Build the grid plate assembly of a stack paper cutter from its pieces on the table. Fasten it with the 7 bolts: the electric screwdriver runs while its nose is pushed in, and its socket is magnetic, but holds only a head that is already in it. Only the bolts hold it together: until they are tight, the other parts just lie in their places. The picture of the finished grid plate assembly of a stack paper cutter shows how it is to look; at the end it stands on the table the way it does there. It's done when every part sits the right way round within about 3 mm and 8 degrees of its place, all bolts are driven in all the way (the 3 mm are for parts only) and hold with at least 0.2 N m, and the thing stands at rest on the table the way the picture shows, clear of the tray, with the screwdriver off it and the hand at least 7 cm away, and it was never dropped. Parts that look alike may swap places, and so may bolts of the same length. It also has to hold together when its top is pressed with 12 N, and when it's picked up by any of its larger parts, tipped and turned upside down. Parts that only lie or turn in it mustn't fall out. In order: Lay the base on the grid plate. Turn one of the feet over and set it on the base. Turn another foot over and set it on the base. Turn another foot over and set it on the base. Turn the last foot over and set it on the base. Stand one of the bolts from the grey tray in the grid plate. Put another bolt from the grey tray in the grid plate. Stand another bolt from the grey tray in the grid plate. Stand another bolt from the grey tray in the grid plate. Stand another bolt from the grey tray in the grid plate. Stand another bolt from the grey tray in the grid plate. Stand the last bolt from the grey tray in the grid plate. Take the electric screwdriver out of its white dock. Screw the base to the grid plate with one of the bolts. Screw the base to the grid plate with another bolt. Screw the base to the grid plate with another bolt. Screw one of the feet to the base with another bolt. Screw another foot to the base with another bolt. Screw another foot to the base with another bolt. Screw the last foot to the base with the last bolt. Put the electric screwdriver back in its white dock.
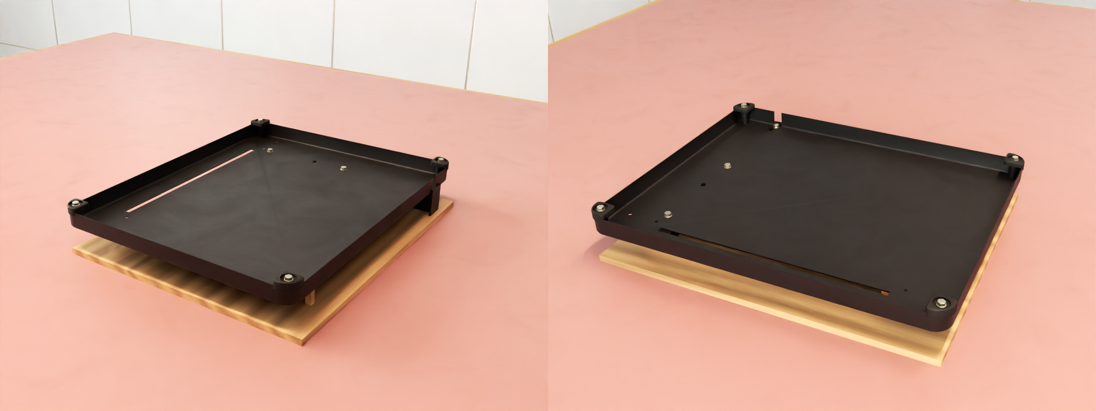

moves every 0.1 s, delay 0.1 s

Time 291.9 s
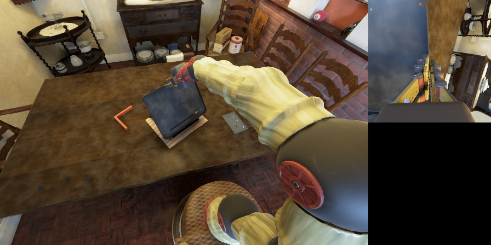C554 R481618402453569556455427552001e544536270

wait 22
R502498499
R502500499
R502503500
R502507501
R501510502
R500511503499500499500
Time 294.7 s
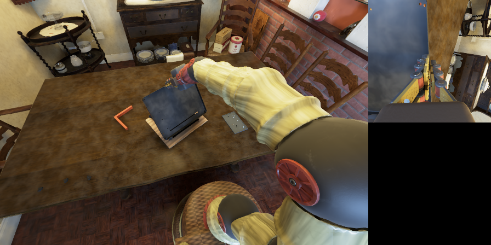C554 R481620403453569556455427552001e544536271

R498509504498500498500
R496508506497500497500
R495508509496500497500
R493510511495500497500
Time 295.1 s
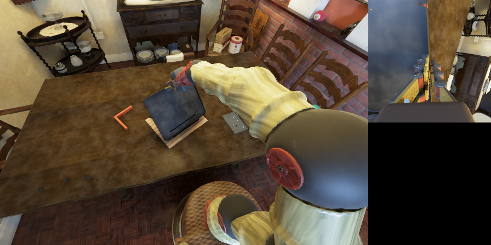C554 R480625405455570555454429553001e542537275

R491511513494500496500
R489514514493500493500
R487518516491500491500
R486523517489500490500
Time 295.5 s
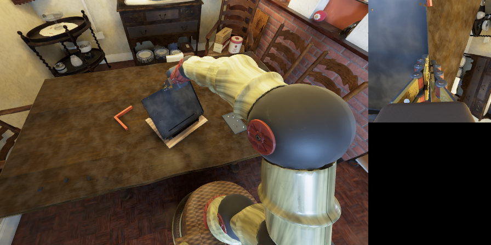C554 R476630411459577549450436558001e538537286

R485525517488500490500
R487527515488500490500
R489528512488500489500
R492529508488500489500
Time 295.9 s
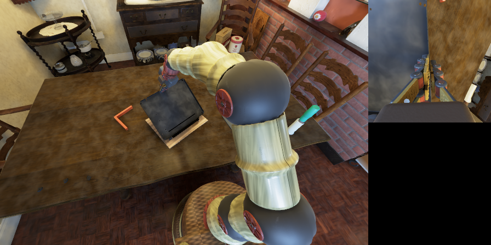C554 R469642417470589535442454567001e529540303

R495529505487500489500
R497529501487500489500
R499528499488500489500
R502526497489500490500
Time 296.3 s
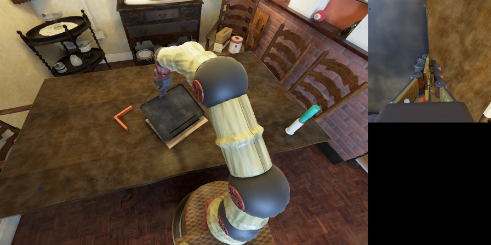C554 R467655420485597519437476574001e520549318

R504522496491500492500
R505518495492500493500
R504513496494500494500
R504509497496500496500
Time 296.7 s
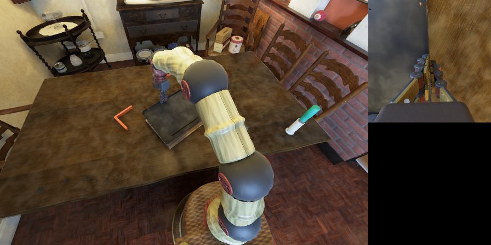C554 R467665419495600507436491576001e515556327

R503504498498500497500
hold
R501497498499499498500
hold
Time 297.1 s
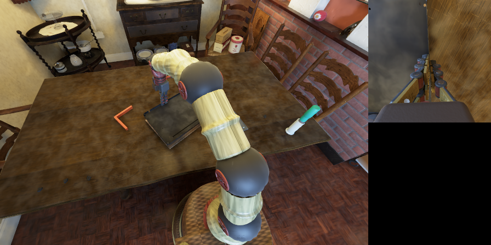C554 R468669418499600503436497576000e513558329

hold
hold
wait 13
R502497499
R503498499
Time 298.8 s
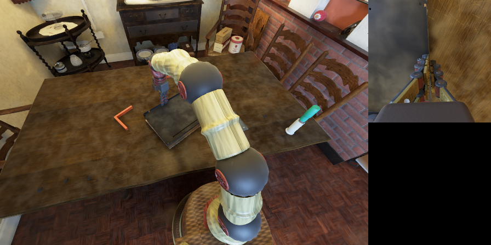C554 R468669418499600502435498576001e513559330

R503499499
R503501498
R503501498
R504502497499500499500
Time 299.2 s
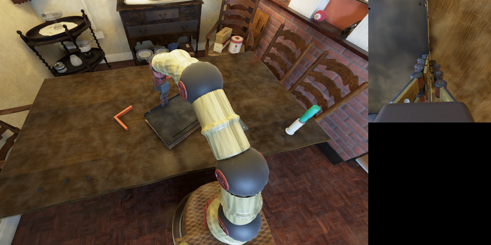C554 R469670418500600502435498576000e513559330

R504501498
R503500498
R502499498
hold
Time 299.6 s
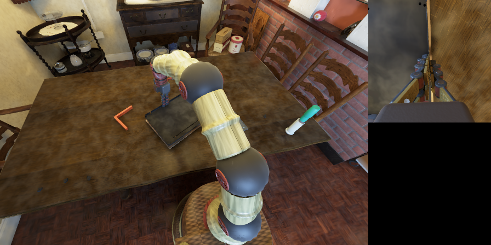C554 R470671418499600502435498576000e514559330

R502498498
R502498499
hold
R502498499
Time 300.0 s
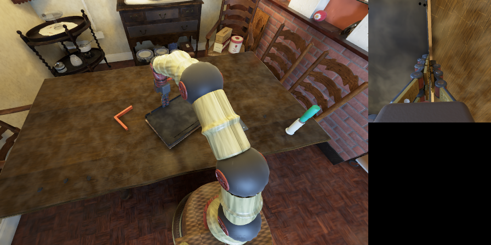C554 R470672417500600502435499576000e514559330

R502498499
R502498498
R502499498
hold
R502498499500500500500
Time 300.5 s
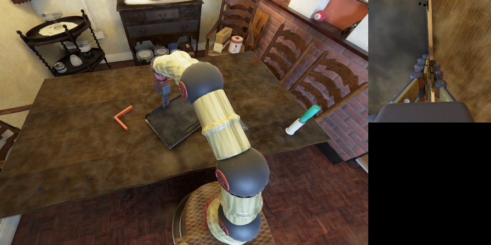C554 R470672417500600501435499576000e514559330

hold
hold
R501497499
hold
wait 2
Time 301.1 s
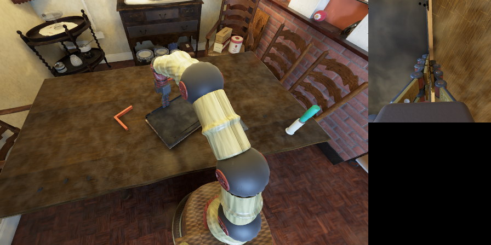C554 R470672417500600501435499576000e514559330

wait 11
R500496500
R499495500
R498494501
R498495501
R499496500
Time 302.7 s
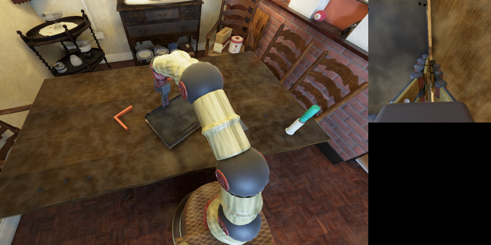C554 R469672418499600502435498576000e514559330

R500497498
hold
R501498497
hold
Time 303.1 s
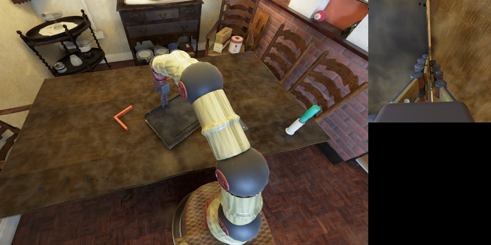C554 R469671417499600502435498576000e513559330

R502499498
hold
R502499499
R502498499
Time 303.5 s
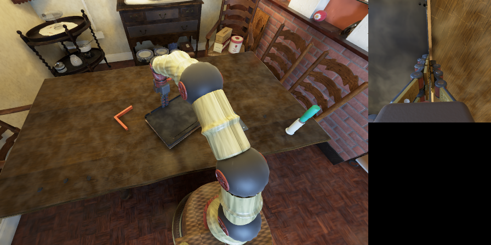C554 R469672417500600502435498576000e513559330

R502498498
hold
R501498499
hold
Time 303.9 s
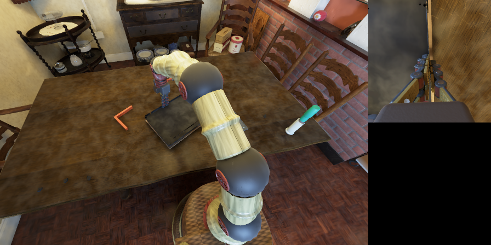C554 R470672417500600502435498576000e514559330

hold
hold
hold
hold
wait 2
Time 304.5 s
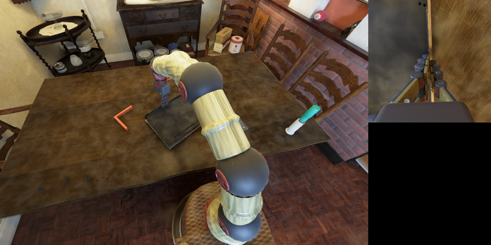C554 R469672417500600501435499576000e513559330

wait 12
R502499498
R502500498
R502501499
R502501500
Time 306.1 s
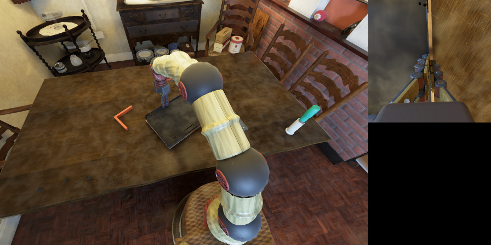C554 R470673417500600501435499576000e513559330

R502501500
R502500499
R501499499
R501499499
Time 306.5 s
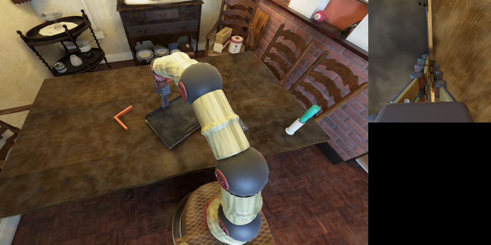C554 R470674417500600501435499576000e513560330

hold
R501499499
hold
R501499499
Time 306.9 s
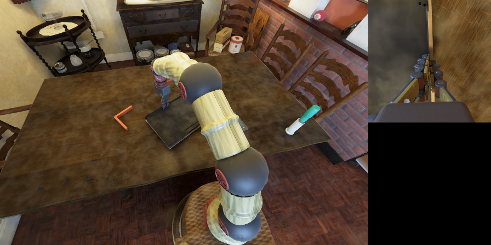C554 R470674417500600501435499576000e513560331

R501499498
R501500498
R501500499
R501501499
hold
R502501499
